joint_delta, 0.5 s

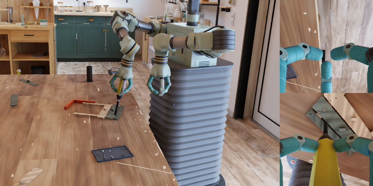R joints 107 -7 -115 88 -105 85 -10, 475 79 129, 16 -12 -98, -26 -96 8, 25, tips 0 -21 132, 17 9 133, -17 10 132. L joints 119 61 -118 131 -110 96 -130, 365 291 175, 0 0 -100, -97 -23 0, 15, tips 0 16 133, 13 -7 133, -14 -8 133. Torso joints 312. Base. Camera 1088 1597 644, -41 -86 -30, -91 42 4

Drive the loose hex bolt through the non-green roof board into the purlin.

R517504513505513510493485t500509494i488491491m513491490 L501501500502500501501501t500500500i500500500m500500500 B500500500
